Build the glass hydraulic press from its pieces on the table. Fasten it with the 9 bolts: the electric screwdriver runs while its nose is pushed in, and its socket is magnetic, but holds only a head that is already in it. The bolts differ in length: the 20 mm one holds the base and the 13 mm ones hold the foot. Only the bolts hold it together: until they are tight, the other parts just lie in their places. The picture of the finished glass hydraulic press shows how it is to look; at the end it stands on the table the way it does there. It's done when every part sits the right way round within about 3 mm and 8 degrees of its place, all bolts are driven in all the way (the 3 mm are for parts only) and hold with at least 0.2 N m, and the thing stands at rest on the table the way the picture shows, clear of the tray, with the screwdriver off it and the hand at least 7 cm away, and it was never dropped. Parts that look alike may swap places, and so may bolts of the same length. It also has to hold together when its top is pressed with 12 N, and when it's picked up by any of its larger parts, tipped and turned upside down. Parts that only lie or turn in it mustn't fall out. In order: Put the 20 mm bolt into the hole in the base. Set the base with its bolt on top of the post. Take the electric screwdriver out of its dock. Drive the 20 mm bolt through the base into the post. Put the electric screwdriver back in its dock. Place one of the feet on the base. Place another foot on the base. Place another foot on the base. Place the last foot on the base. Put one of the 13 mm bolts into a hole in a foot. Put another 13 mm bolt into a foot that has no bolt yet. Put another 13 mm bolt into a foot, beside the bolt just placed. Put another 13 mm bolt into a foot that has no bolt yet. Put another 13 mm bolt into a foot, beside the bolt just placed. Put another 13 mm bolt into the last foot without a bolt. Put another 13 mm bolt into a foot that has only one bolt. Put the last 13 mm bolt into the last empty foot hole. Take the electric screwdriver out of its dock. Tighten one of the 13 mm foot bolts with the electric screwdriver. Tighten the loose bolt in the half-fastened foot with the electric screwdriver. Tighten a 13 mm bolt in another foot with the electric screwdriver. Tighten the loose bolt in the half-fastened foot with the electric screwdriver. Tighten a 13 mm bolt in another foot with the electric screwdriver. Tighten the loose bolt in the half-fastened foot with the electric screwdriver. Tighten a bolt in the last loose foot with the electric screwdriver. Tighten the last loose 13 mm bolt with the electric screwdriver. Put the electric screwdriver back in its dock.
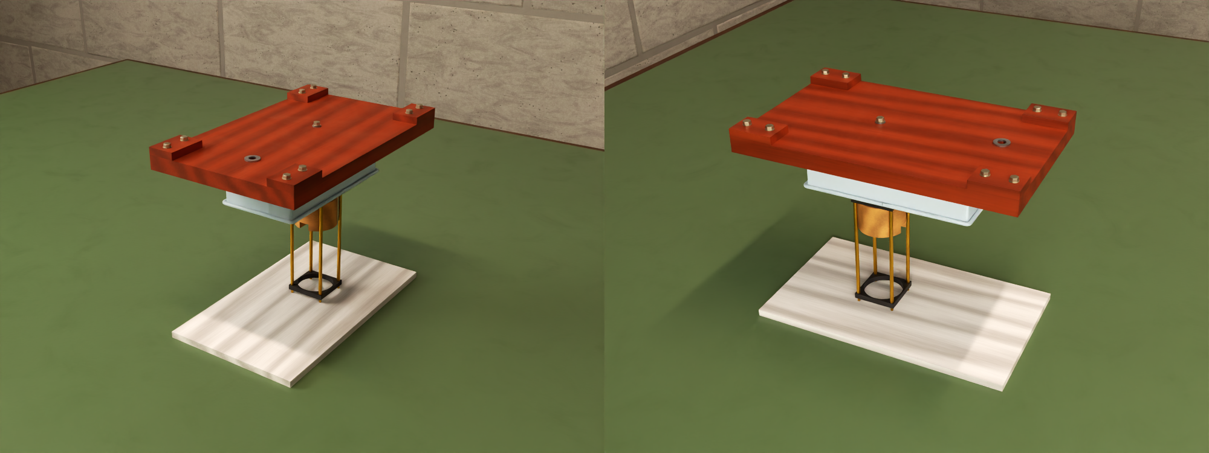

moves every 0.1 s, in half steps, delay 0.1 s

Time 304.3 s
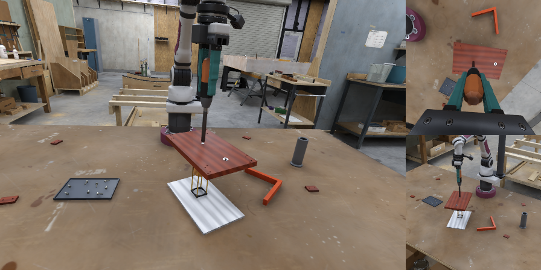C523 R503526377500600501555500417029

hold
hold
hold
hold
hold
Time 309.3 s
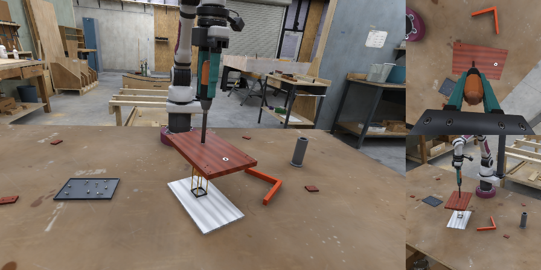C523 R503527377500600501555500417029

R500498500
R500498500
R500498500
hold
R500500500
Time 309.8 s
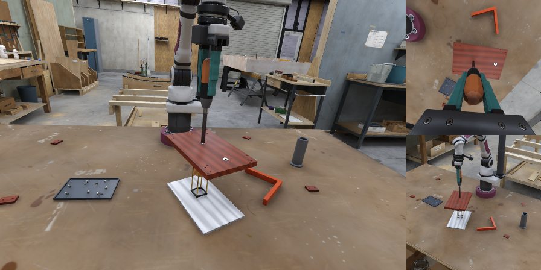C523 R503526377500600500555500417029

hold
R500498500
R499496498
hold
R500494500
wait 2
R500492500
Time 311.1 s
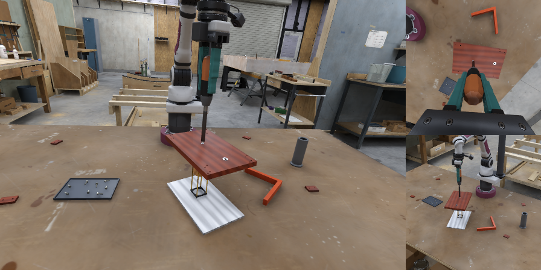C523 R503525377500600500555500417029

hold
hold
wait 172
R500496500
R502492499
R512486498
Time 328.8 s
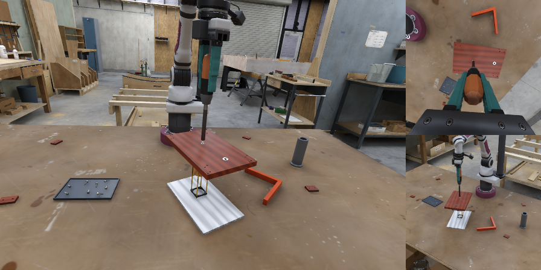C523 R503524377500600500555500417029

R528478502
R549472504
R575474506
R593482509500498500500
R603492515
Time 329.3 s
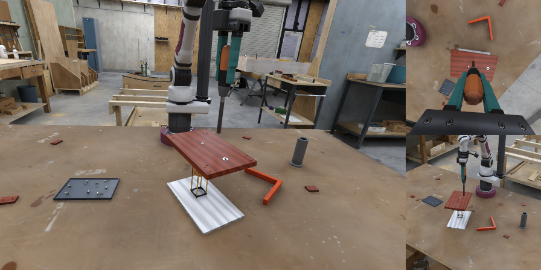C523 R515518378499600500555500417029

R606498520
R606502526
R605504531
R603506536501498498500
R603508542
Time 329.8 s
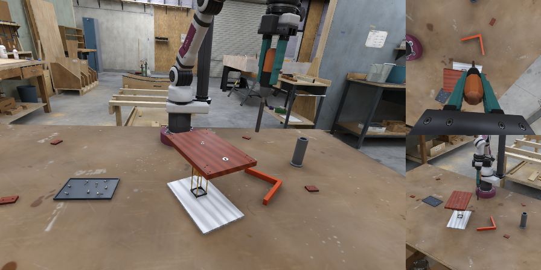C523 R542518384499600500556501417029

R599510549
R597512556
R594514561499498498500
R593514564
R589514567
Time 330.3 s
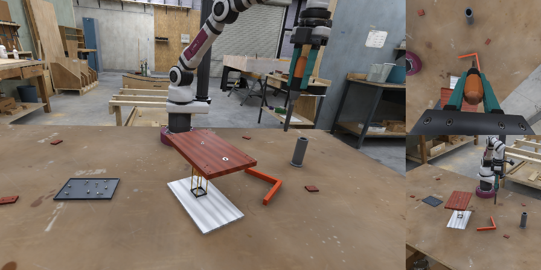C523 R568522398499600499557500418029

R584516571
R581520574
R575524575501498498500
R571526581
R564534581
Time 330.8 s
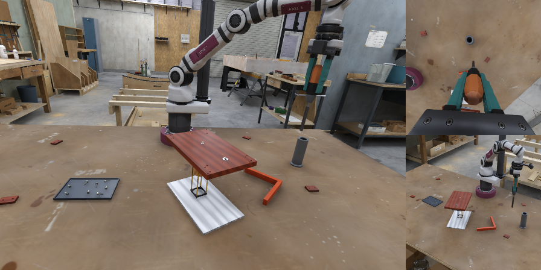C523 R588527417499600499558500419029

R557546577
R544560562
R527578540
R513590521
R505590511
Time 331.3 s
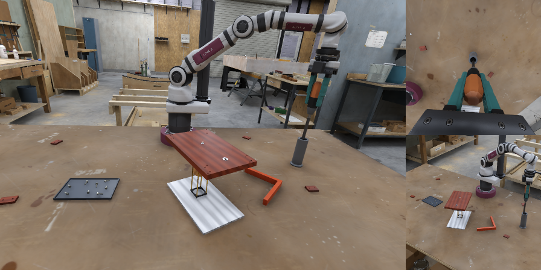C523 R600543433499600500558500419029

R502576506
R500560500
R499548498
R499538498
R499528498
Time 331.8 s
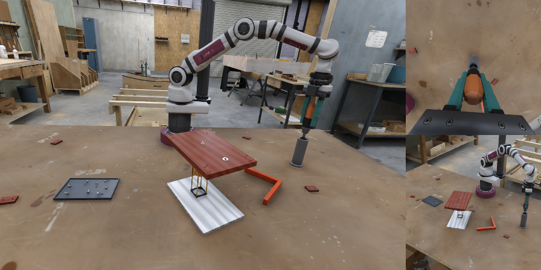C523 R600561433500600500558500419029

R499518498
R500508500
R500502500
hold
hold
hold
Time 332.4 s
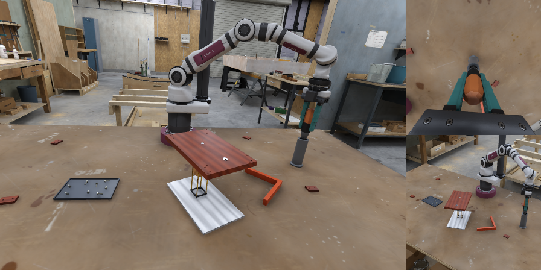C523 R600564433500600500558500419029

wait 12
R500500500
R500502500
R501504502
R501504502
R500506500
R500508500
R500508500
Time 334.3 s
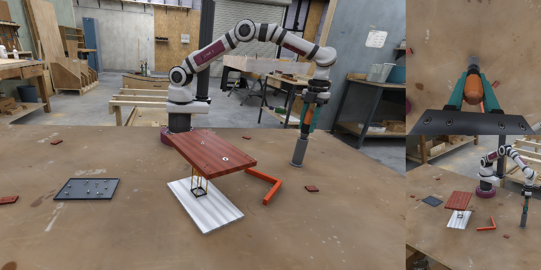C523 R600566433500600500558500419029

R500508500
R499506498
R500504500
hold
R500500500
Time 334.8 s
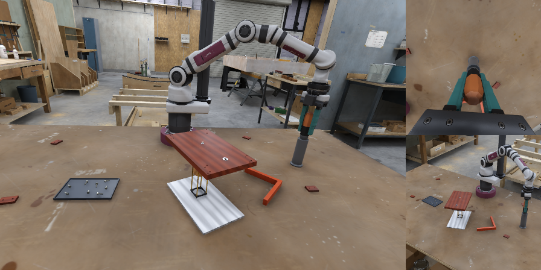C523 R600568433500600500558500419029

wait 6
R500502500500498500519
hold
R500502500500500500500
hold
hold
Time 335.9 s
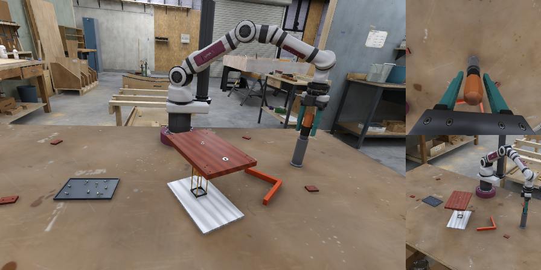C523 R600568433500600500558500419048

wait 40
R500498500
R500496500
R500490500
R500482500
R500470500
R500456500
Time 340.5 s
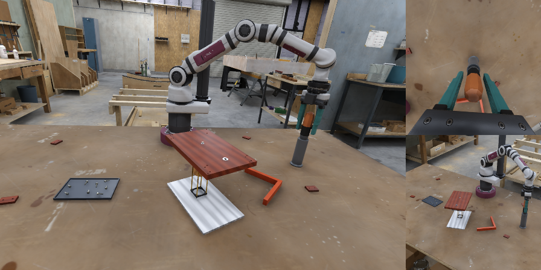C523 R600566433500600500558500419048

R499444498
R498430499500502500500
R492424494501504502500
R482436482501510502500
R471462467500518500494
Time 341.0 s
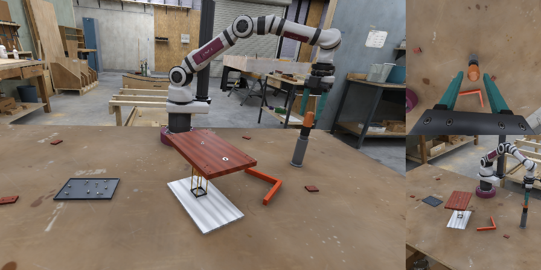C523 R600550433500600500557500418048

R463498453503522495500
R462530443505524490500
R469556438508522485500
R481570437509518481500
R491576436508516479500
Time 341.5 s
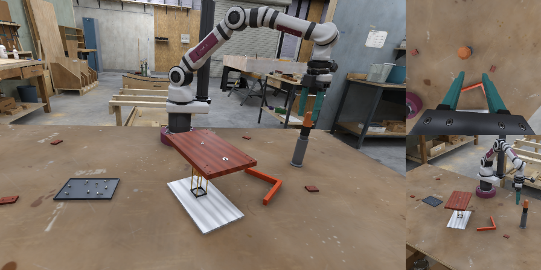C523 R591552420507600503541500409042

R500578437507516481500
R506580438504516484500
R512580438502516487500
R517582440499518490500
R519586446498518494500
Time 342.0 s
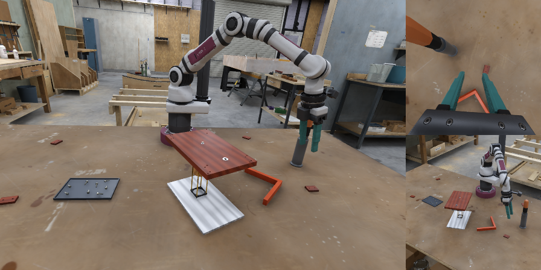C523 R591572404523597508528501404042

R521588452499516496500
R517584459498514499500
R513570473498510499500
R508552485498506499500
R505532494
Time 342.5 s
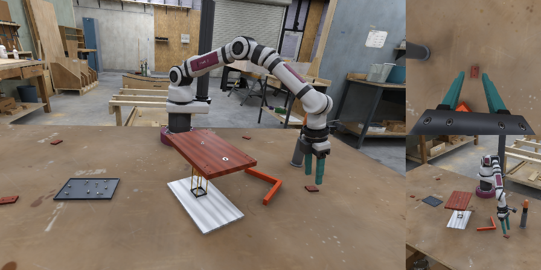C523 R596594393525597505515501401042

R504518499
hold
R502502499
hold
hold
hold
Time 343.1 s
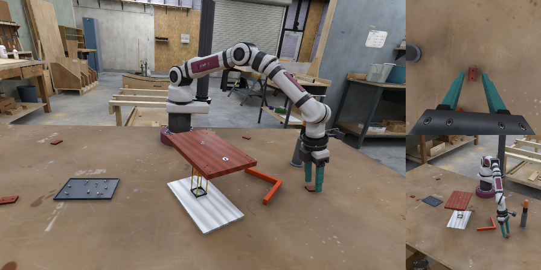C523 R596598392526597504514500401042

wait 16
R500502500
R500504500
R501508502500502500500
R501510502
R501510502
R500508500
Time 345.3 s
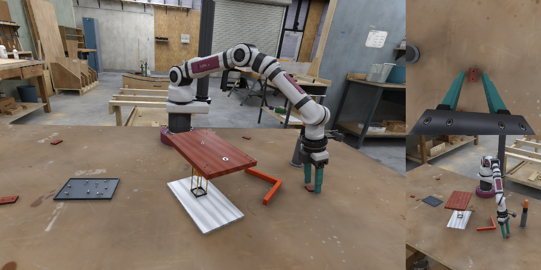C523 R596600392526597503513500401042

R502506499
hold
R500500500
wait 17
R500500500501500502460
R500500500501500502460
